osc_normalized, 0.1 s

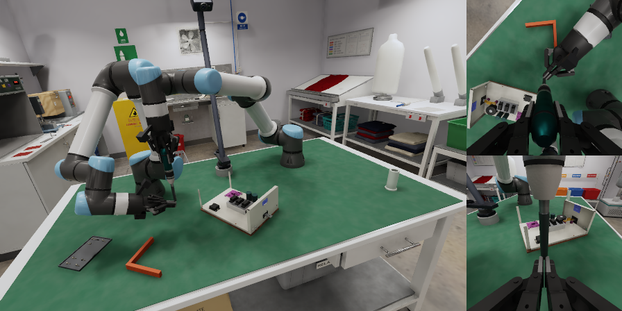R 393 -313 881, -17 91 -37, 98 18 0, 2. L 388 -289 1074, 0 0 -100, -65 -76 0, 30. Camera 1167 -251 1360, -89 24 -38, 29 95 -8

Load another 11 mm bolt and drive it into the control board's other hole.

[0.000, 0.000, 0.000, 0.000, 0.000, 0.000, 1.00, 0.000, 0.000, 0.000, 0.000, 0.000, 0.035, 0.53]
